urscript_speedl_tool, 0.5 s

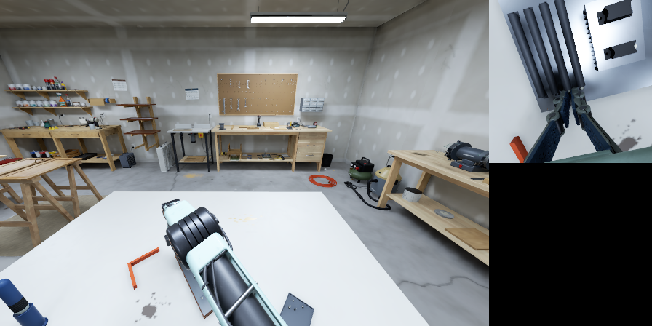R -276 685 529, 2 100 2, 63 0 -78, 6. Base. Camera 721, 0 37 93, 100 0 0

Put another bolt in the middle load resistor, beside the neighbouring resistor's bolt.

speedl(in_tool([0.000, 0.000, 0.000, 0.00, 0.00, 0.00]), a=5)
rq_move(232)
set_base([0.000, 0.000, 0.000])
